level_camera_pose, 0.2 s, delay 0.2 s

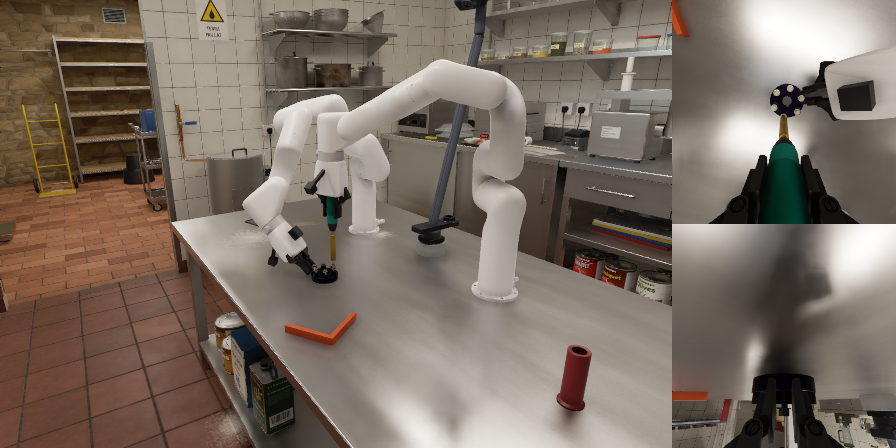R -99 549 1272, 63 73 -25, 36 0 93, 16. L -17 368 1273, 0 100 0, -77 0 63, 33. Camera 584, -1 31 95, 100 2 0
R475637568563573475536500593016 L496592568500600500423500563033

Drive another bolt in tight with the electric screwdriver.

R475637568563573475536500593000 L496593568500600500422500563000
